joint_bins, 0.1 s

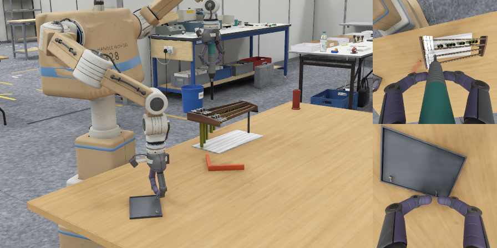R joints 78 34 -112 73 -59 -2 -7, 417 -333 18, 0 -1 -100, -73 69 0, 10, tips 0 -14 130, 0 12 130. L joints 134 24 -120 103 -71 36 51, 385 219 345, 0 -1 -100, 42 91 0, 24, tips 0 22 130, 0 -19 131. Torso joints 542. Base. Camera 1088 -1554 640, -40 87 -27, 91 41 -3

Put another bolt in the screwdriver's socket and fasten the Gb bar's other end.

127 128 127 128 130 127 125 25 128 128 128 128 128 128 128 128 128 128 128 128 128 18 128 128 128 128 128 128 128 128 128 128
